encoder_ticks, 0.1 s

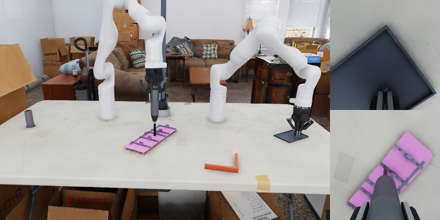R joints 44 25 2 86 -2 69 -29, 406 -12 243, -1 0 -100, 20 -98 0, 38. L joints -23 54 57 108 -58 53 -65, 296 709 28, 0 0 -100, 11 99 0, 2. Camera 1581 92 585, -94 -4 -33, -5 100 0
2546,2333,2076,3031,2030,2829,1713,38,1786,2661,2698,3276,1392,2653,1310,2

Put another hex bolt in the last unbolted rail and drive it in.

2545,2321,2076,3005,2031,2867,1710,28,1795,2642,2713,3272,1418,2669,1298,1
